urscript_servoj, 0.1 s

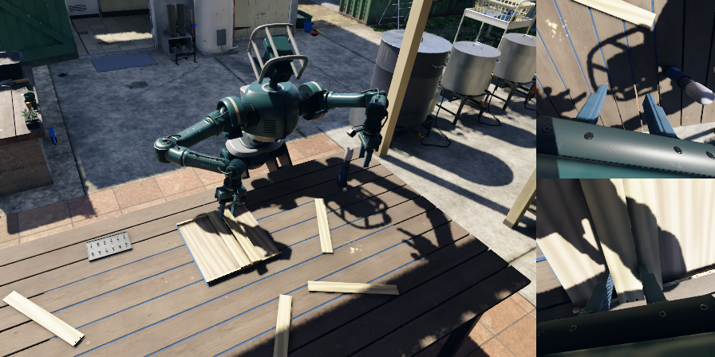R joints 66 77 -67 119 78 -98 40, 372 -379 47, 0 -16 -99, 1 -99 16, 39. L joints 111 26 -88 73 105 -106 -65, 521 140 252, 1 0 -100, -91 42 -1, 55. Torso joints 255. Base. Camera 1409 -844 1104, -67 42 -61, 49 87 6
servoj([1.1546, 1.3464, -1.1694, 2.0846, 1.3677, -1.7183, 0.7001]) # right
rq_move(164) # right
servoj([1.9298, 0.4506, -1.5310, 1.2707, 1.8280, -1.8465, -1.1414]) # left
rq_move(129) # left
set_torso([0.255])
set_base([0.000, 0.000, 0.0000])

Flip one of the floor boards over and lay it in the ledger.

servoj([1.1325, 1.3678, -1.1786, 2.1191, 1.3558, -1.6895, 0.7229]) # right
rq_move(186) # right
